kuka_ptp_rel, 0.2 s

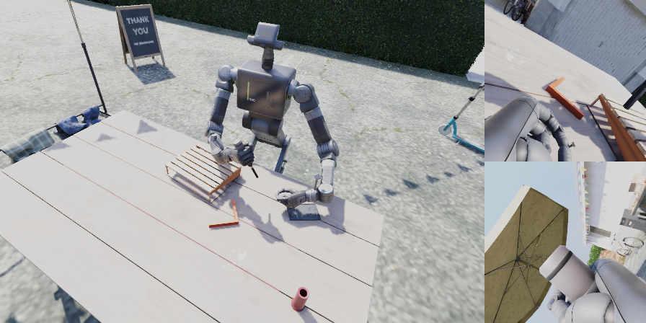R joints 40 -1 -38 74 143 -39 -5, 488 154 319, -42 75 52, 90 40 16, 0, tips 36 62 104, 19 35 73, 5 35 74, -9 29 69, -20 28 68. L joints 17 39 -4 72 114 -73 -7, 462 274 70, -23 -93 -29, -97 23 3, 0, tips 18 -41 105, 19 -54 107, 6 -45 63, -10 -43 56, -22 -42 51. Torso joints 271. Base. Camera 1292 431 948, -70 -29 -65, -42 90 5

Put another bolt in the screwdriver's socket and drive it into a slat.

R: PTP_REL {A1 2.00, A2 -2.04, A3 -3.62, A4 -3.51, A5 5.29, A6 1.48, A7 -5.55}
R: SET_thumb({thumb_x 0.1, thumb_y 0.6, thumb_z -1.1})
L: PTP_REL {A1 -4.28, A2 -0.32, A3 0.51, A4 6.37, A5 -0.46, A6 7.43, A7 10.90}
